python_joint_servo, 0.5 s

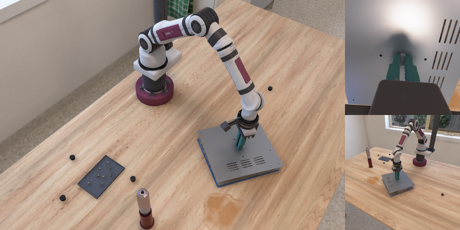R joints 6 46 88 -14 53 -73, 456 -51 58, 1 0 -100, 80 -60 0, 8. Camera 638 -694 986, -39 50 -77, 78 62 1
arm.servo_j([0.111, 0.806, 1.543, -0.248, 0.920, -1.281])
arm.gripper.move(0.008)

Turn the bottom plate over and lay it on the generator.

arm.servo_j([0.111, 0.806, 1.544, -0.250, 0.918, -1.318])
arm.gripper.move(0.000)
